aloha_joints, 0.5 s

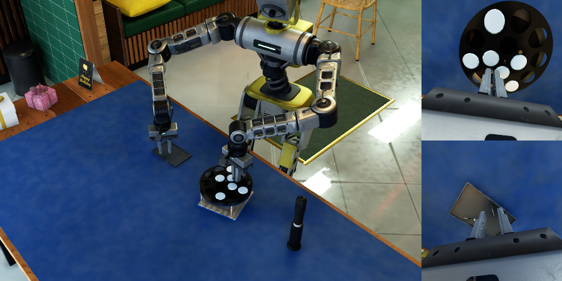R joints 68 47 -92 87 -105 71 1, 462 -252 40, 0 0 -100, 68 -73 0, 26. L joints 81 26 -97 81 -97 77 41, 496 112 109, 1 0 -100, -25 -97 0, 6. Torso joints 436. Base. Camera 1542 733 1280, -63 -44 -64, -57 82 -1
[1.407, 0.455, -1.697, 1.411, -1.686, 1.349, 0.720, 0.05, 1.186, 0.812, -1.611, 1.520, -1.827, 1.242, 0.011, 0.23, 0.436, 0.000, 0.000, 0.000]

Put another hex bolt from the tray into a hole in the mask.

[1.399, 0.450, -1.700, 1.405, -1.691, 1.341, 0.720, 0.00, 1.185, 0.811, -1.611, 1.519, -1.826, 1.242, 0.011, 0.23, 0.436, 0.000, 0.000, 0.000]
